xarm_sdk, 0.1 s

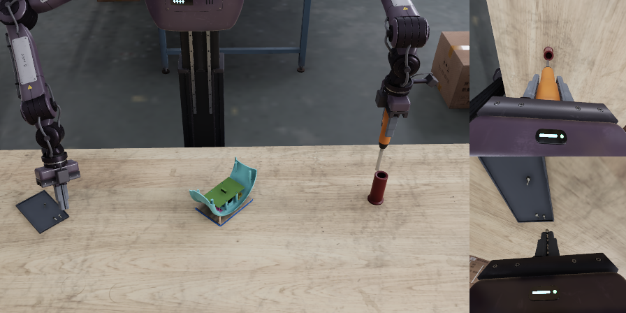R 496 -379 56, 42 8 -90, -58 79 -20, 2. L 432 526 278, 0 0 -100, 100 1 0, 35. Base. Camera 1564 95 1176, -75 1 -66, 2 100 0
right.set_servo_cartesian([495.6, -379.2, 56.0, -167.3, 22.3, -138.6])
right.set_gripper_position(14)
left.set_servo_cartesian([431.9, 525.8, 277.6, 179.9, 0.2, 90.3])
left.set_gripper_position(267)
base.move(0.0, 0.0, 0.0)

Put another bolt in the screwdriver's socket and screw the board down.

right.set_servo_cartesian([484.7, -338.1, 61.2, -159.1, 21.1, -116.5])
right.set_gripper_position(0)
left.set_servo_cartesian([429.5, 478.7, 289.5, 180.2, 0.2, 90.3])
left.set_gripper_position(0)
base.move(0.0, 0.1, 0.0)
